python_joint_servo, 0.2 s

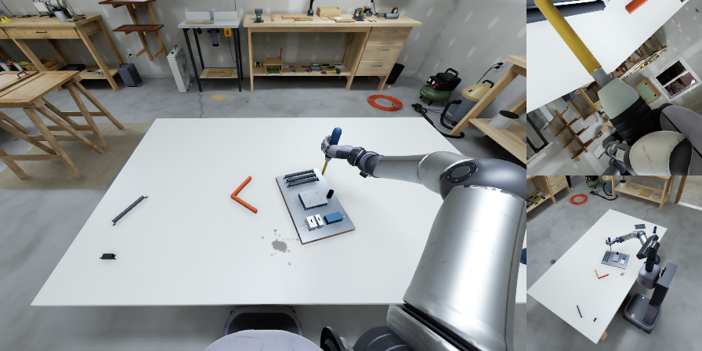R joints 118 36 8 75 -92 50 -56, 679 -260 959, 100 0 -9, -2 99 -15, 0, tips 14 55 98, 18 61 105, 4 32 102, -10 44 100. Torso joints 738. Base. Head 0 50. Camera 129 -3 1407, 65 0 -76, 0 -100 0
arm.servo_j([2.067, 0.634, 0.139, 1.307, -1.604, 0.867, -0.980])
arm.gripper.move(0.000)
arm.move_thumb(0.014, 0.055, 0.098)
arm.move_index(0.018, 0.061, 0.105)
arm.move_middle(0.004, 0.032, 0.102)
arm.move_ring(-0.010, 0.044, 0.100)
torso.move(0.738)
base.move(0.000, 0.000, 0.000)
head.move(-0.001, 0.866)

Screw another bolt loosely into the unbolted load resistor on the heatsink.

arm.servo_j([1.976, 0.628, 0.173, 1.245, -1.580, 0.903, -1.008])
arm.move_thumb(0.015, 0.067, 0.091)
arm.move_index(0.017, 0.053, 0.103)
arm.move_middle(0.004, 0.028, 0.100)
arm.move_ring(-0.010, 0.043, 0.100)
